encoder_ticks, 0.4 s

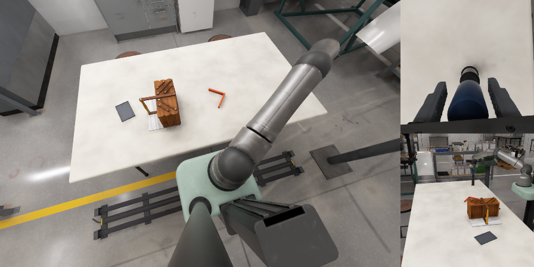R joints 56 64 -3 49 -6 55 -144, 416 -654 182, 0 -26 -97, -100 0 0, 54. Torso joints 576. Base. Camera -11 134 803, 39 -11 -91, -28 -96 0
2689,2774,2010,2602,1977,2671,404,54,576,0,0,2048

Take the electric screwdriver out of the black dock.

2689,2779,2010,2605,1976,2664,406,54,576,0,0,2048
